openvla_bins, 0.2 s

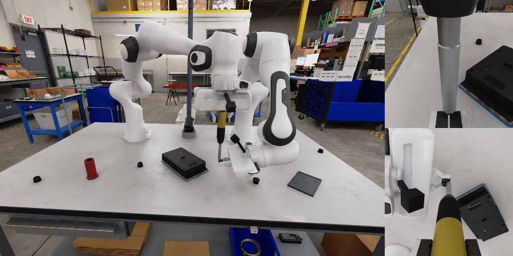R 107 -34 646, 0 94 34, -99 3 -10, 30. L 117 138 705, -97 18 13, 7 -34 94, 2. Camera 487, 1 -94 -34

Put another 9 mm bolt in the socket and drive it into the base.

128 125 127 128 128 128 0 128 128 128 128 128 128 1
